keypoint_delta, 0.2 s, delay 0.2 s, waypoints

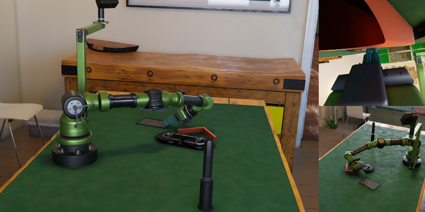R 52 664 1969, -76 57 33, -39 0 -92, 6. Camera 1449, 1 29 96, 100 -3 0

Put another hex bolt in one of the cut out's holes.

R500496500498502495502502505
